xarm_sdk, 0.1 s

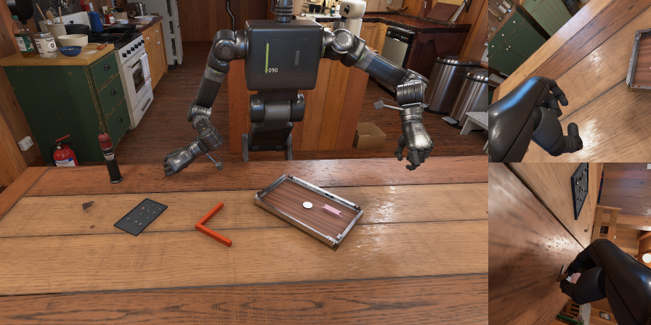R 270 -457 25, -44 -61 -65, 81 -59 0, 0, tips 16 37 123, 16 56 124, 7 45 63, -10 43 56, -22 42 51. L 474 329 163, 0 0 -100, -100 1 0, 19, tips 17 -23 106, 17 -71 107, 6 -44 74, -10 -40 66, -21 -39 59. Base. Camera 1195 -221 658, -84 5 -54, 6 100 0
right.set_servo_cartesian([270.1, -457.1, 25.5, -179.9, 49.1, 54.1])
right.set_gripper_position(0)
right.move_thumb(15.8, 36.9, 123.3)
right.move_index(16.2, 56.2, 124.4)
right.move_middle(6.9, 44.5, 63.0)
right.move_ring(-10.5, 43.1, 56.1)
right.move_little(-21.9, 42.0, 51.0)
left.set_servo_cartesian([474.2, 328.8, 162.8, -180.0, 0.0, -90.6])
left.set_gripper_position(167)
left.move_thumb(17.1, -23.3, 106.3)
left.move_index(16.8, -70.9, 107.4)
left.move_middle(6.0, -43.5, 74.3)
left.move_ring(-9.9, -40.4, 65.7)
left.move_little(-21.3, -39.2, 59.5)
base.move(0.0, 0.0, 0.0)

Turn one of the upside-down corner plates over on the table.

right.set_servo_cartesian([271.5, -453.9, 22.4, -180.1, 40.4, 53.9])
right.move_thumb(16.7, 40.3, 122.2)
right.move_index(17.2, 53.1, 123.4)
right.move_middle(6.9, 44.5, 64.0)
right.move_ring(-10.5, 43.1, 57.1)
right.move_little(-21.4, 41.5, 51.6)
left.set_servo_cartesian([474.1, 328.8, 162.7, -180.0, 0.0, -90.6])
left.move_thumb(17.4, -22.9, 105.8)
left.move_index(17.0, -71.2, 107.4)
left.move_middle(6.0, -43.6, 74.4)
left.move_ring(-9.9, -40.5, 65.6)
left.move_little(-21.4, -39.3, 59.5)
base.move(0.0, -0.1, 0.0)
